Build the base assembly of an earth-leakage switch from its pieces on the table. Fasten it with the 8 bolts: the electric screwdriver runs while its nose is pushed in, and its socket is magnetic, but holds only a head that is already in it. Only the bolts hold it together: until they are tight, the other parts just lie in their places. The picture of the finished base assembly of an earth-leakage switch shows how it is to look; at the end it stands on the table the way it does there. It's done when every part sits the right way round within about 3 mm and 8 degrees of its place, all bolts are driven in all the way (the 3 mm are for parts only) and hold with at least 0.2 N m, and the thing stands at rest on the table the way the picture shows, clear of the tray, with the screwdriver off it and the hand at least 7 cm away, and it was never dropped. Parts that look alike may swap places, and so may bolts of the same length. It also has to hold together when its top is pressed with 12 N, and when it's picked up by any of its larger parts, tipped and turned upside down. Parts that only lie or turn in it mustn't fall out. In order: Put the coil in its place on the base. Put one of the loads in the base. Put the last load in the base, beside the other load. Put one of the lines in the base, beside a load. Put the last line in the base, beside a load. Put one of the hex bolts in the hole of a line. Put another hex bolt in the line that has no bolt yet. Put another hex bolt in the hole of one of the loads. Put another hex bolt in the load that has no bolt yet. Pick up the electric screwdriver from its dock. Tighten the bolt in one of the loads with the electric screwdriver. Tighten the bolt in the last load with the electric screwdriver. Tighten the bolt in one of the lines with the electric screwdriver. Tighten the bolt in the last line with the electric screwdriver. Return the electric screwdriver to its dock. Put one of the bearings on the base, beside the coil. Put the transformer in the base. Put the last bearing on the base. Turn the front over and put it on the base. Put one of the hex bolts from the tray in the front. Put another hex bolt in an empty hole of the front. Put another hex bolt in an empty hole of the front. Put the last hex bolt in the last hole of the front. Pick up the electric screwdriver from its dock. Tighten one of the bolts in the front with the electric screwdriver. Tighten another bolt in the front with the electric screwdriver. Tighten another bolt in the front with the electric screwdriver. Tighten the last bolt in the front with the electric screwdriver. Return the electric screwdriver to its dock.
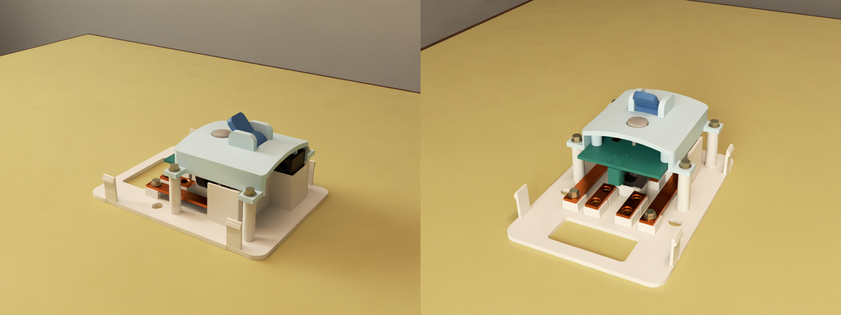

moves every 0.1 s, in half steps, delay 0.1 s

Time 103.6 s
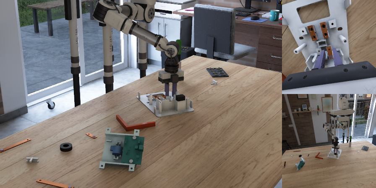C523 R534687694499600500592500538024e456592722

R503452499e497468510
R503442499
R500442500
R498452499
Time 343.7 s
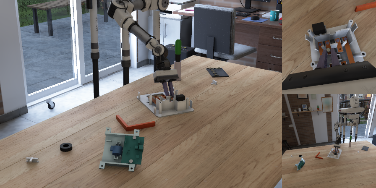C523 R534689695519579442407495464013e468602788

R500504500
R500504500
R500504500
R498506499
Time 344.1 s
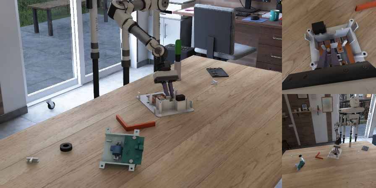C523 R534690695519579442407495464013e468603788

R498508499500500500500
R500500500
hold
hold
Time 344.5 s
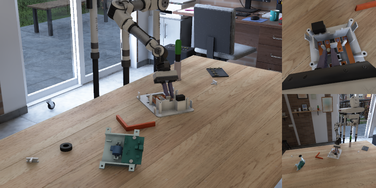C523 R534690695519579442407495464013e468603789

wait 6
R498498499
hold
hold
R500504500
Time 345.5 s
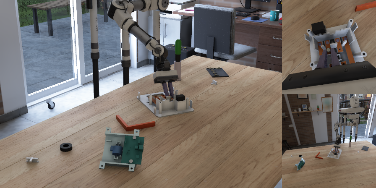C523 R533689695519579442407495464013e468603789

R500506500
hold
hold
hold
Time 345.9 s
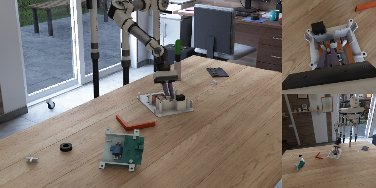C523 R533690695519579442407495464013e468603789

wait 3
R502502501
R502498501
hold
hold
R501504498
R501506498
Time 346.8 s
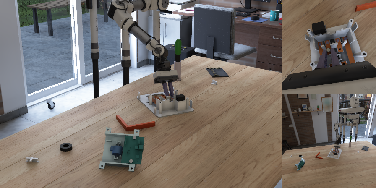C523 R534690695519579442407495464013e468603788

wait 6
R500500500
R500498500
R499498502
R498500503
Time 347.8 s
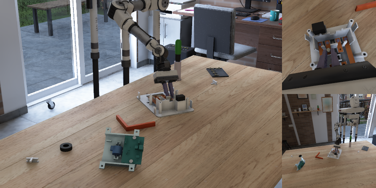C523 R534689695519579442407495464013e468603789

R499502502
R500506500
hold
hold
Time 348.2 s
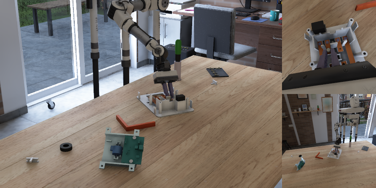C523 R534690695519579442407495463013e468604789

hold
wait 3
R500504500
R500506500
R500508500
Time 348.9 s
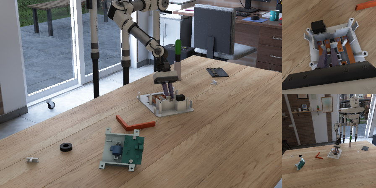C523 R534691695519579442407495464013e468604789

R500506500
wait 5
R500500500500500500514
R500500500500500500508
hold
hold
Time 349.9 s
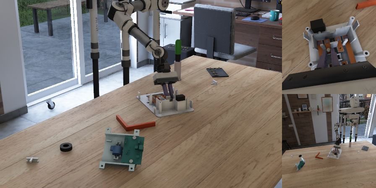C523 R534692695519579442407495463013e468605789

hold
hold
hold
R500496500
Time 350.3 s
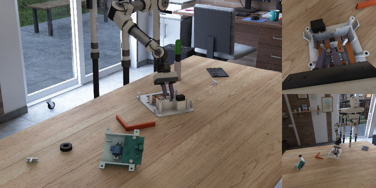C523 R534692695519579442407495464021e468605789

R500490500
R500484500
R500482500
R500484500
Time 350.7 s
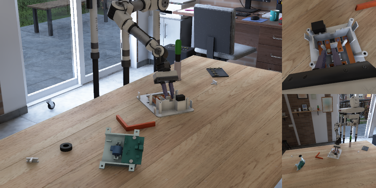C523 R534690695519579442407495464021e468604789

R500486500
hold
hold
hold
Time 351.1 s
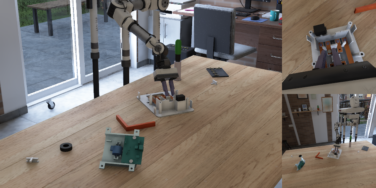C523 R534687695519579442407495463021e467602789

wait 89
R500498500
R500488500e501486498
R500478500500500500503
R502464504
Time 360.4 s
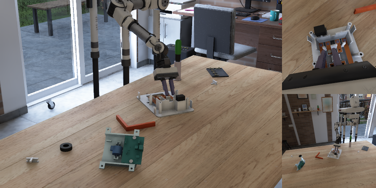C523 R534684695519579442407495463021e467599789

R508454509501498503500
R525458521501494510500e512454495
R542476536503490518503
R561492551505486524496
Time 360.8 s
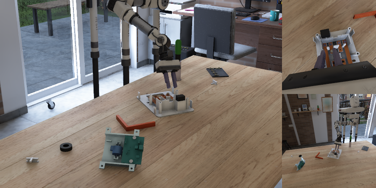C523 R538677700515581443409489460024e469591788

R575496562506484526500e549466471
R581502567508482530500
R583502568507480532506
R582502570510480531500e579472462
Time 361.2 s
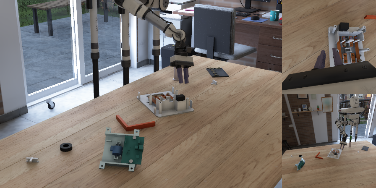C523 R555676713505586449420473447020e481585781

R583502573511482529500
R582502575511480529500e592480468
R579504575511480529500
R576500576513480530500e596488477
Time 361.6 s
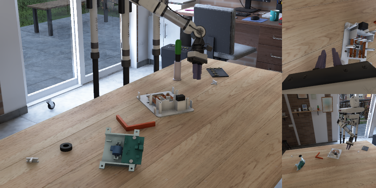C523 R573677729492589455436461434020e501581774

R573500579514480529500
R570500584514478529500e593496487
R566500586516478528500
R562500589516478528500e595502495
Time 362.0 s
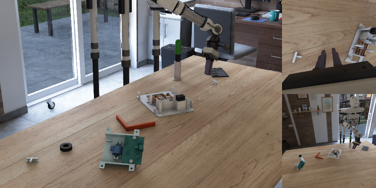C523 R588677747480590462457457421020e521580771

R560500592516480528500
R556500595517480526500
R553502597520480525500e589516510
R548502597520478525500
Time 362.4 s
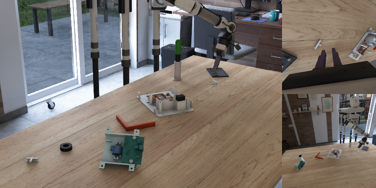C523 R600677768467589470478462410020e541582772

R544500599520478525500
R541498602520480525500e583522520
R538498603521482524500
R535498603522482522500e578524529
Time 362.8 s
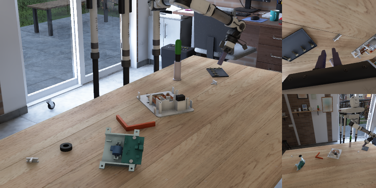C523 R608677787456587476497472404020e554586775

R534500605522480522500
R534500605522480522500
R533500604525482521500e574530540
R530500596523484520500e573510549
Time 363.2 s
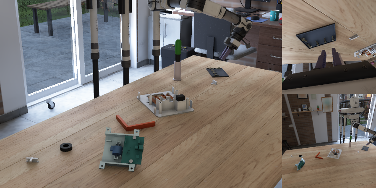C523 R616676812444581484516492402020e575594784

R527500585521486516500e566504549
R522512566516490512500
R515526543511494509500
R508538523
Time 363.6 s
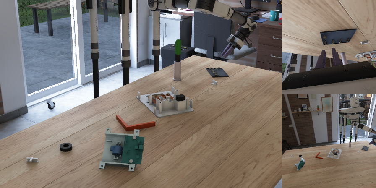C523 R621679827437577489524506403020e586598793

R504542509502498501500e513524510
R501536503
R499526502
R498516499
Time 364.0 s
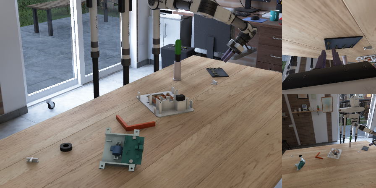C523 R621686828436576489525507403020e588602794

hold
hold
hold
hold
hold
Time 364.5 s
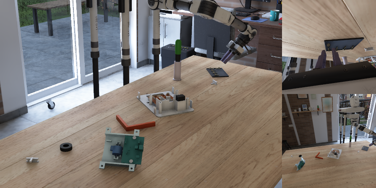C523 R621687828436576489525507403020e588603794

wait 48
R496506500500502500500
R489512498500504500500
R480518495500506500500
R476522493500506500500
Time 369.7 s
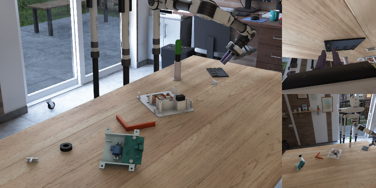C523 R620689828436576490523506403020e587603794

R478524494
R481524496500502500500
R485518498
R491512499
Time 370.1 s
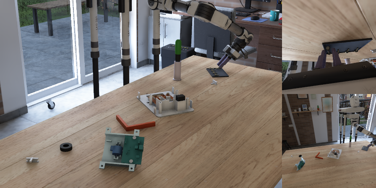C523 R615694827436576492521506402020e585606791

R497510501
R500510500
hold
hold
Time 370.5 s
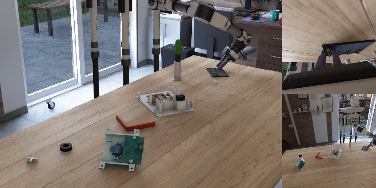C523 R615695827436576492521507402020e584608791

R500502500500500500480
hold
hold
hold
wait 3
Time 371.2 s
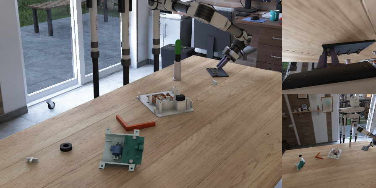C523 R615695827436576492521506402013e584608791

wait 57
R500496500
R498488499
R500470500e496476495
R500450500
R500436500
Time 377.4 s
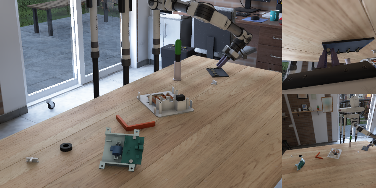C523 R614692827436576492521507402013e584605790

R498432499e489458491
R499430495500502500500
R496430486497504498500
R488440468492506493500e469450482
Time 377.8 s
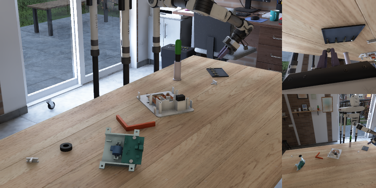C523 R614676826437577492520506402013e580594787

R481452445487508490500
R474470425484512488500
R469486409479514484500e433456468
R465500399477516480500
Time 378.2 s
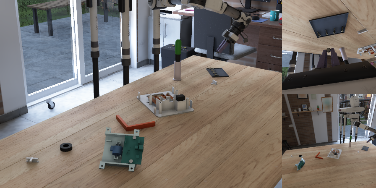C523 R610667813442581488512494401013e568584781

R466502395477518480500e423464474
R467502396477518480500
R467500396478518478500
R465500397479518476500e419470484
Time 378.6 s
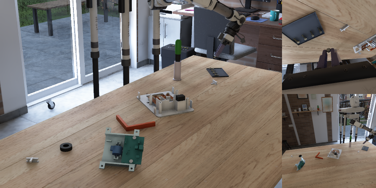C523 R603668793452586482499479402013e555578777

R459500398481518477500e411490482
R457500402481520477500e405508480
R456502401482520476500
R452502403482520476500
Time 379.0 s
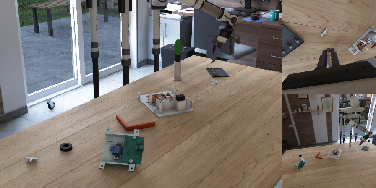C523 R595668771464590475481466408013e536576772

R448502406482520476500e413490503
R444500408483520474500
R442500409483520474500
R436500410484520472500e410498515
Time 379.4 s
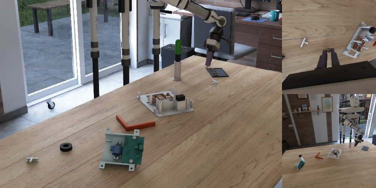C523 R584668750476592467460460417013e516575772

R434502414485520473500
R429502418485520473500
R427500421486520471500e412512528
R425498422488520472500
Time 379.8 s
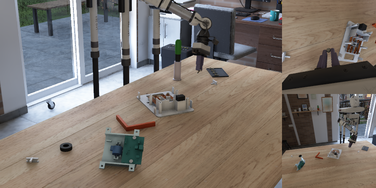C523 R568669730491591459438463431013e492577778

R423498426488520472500
R422500427489518471500e422524536
R421500429489518471500
R420498431492518470500e435530537
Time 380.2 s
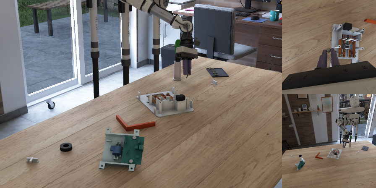C523 R553668715502588453424471442013e479581783

R420498431492518470500
R423502433493518473500
R430512441493516475500e463540525
R444520454496512479500
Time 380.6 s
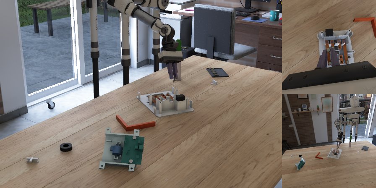C523 R534669699515583446411488456013e465591792

R460528465497508485500
R474536476497506489500
R481542485497504494500e497532501
R487544490499502495500
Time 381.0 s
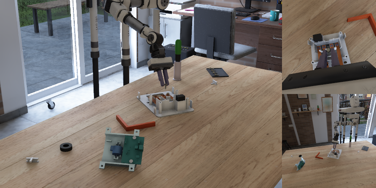C523 R526675692521580444408497462013e463599793

R493546496
R497540498
R498530499
R500516500500502500500
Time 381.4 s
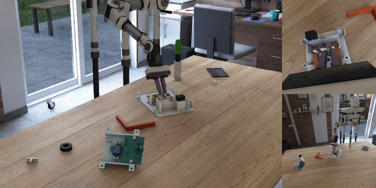C523 R525684691522579443407498462013e463605793

hold
hold
hold
hold
hold
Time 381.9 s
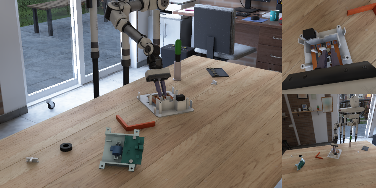C523 R525685691521579443407499463013e463605793

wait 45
R499504502
R499508502
R499510502
R500510500
R500510500
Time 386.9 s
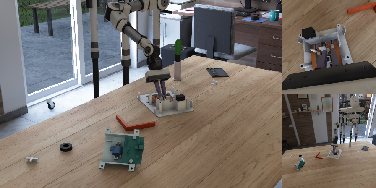C523 R525687691521579443407499463013e463606793

R500510500e504500498
R500508500
R500506500
R500506500
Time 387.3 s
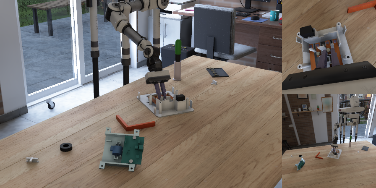C523 R524689691521579443407498463013e464607792

R500504500
hold
R502504501
R500506500
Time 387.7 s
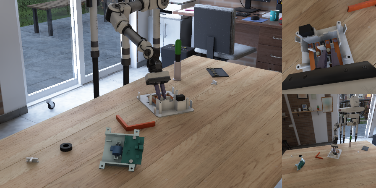C523 R524690691521579443407498463013e464608792

R500506500
R500506500
R500506500
hold
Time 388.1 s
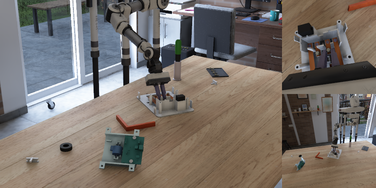C523 R525691691521579443407499463013e464609792

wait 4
R500500500500500500514
R500500500500500500508
hold
hold
hold
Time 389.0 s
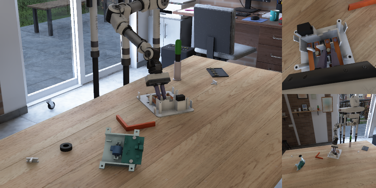C523 R525692691521579443407499463020e464609792

hold
hold
R501496498
R501490498
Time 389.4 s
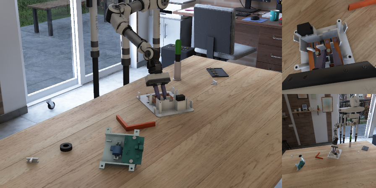C523 R525692691521579443407499463021e464609792

R500484500
R499480502
R500482500
R500486500
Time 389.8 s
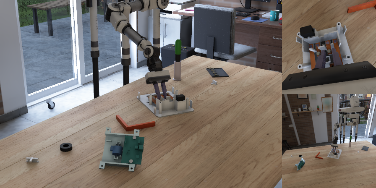C523 R525688691521579443407498463021e464607793

R500492500
hold
hold
hold
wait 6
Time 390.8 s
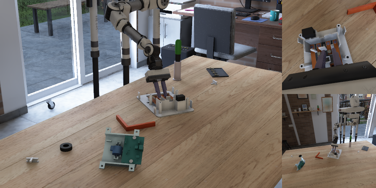C523 R525687691521579443407499463021e463606793

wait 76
R500496500
R500486500
R500470500e497476501
R500450500
R501436503
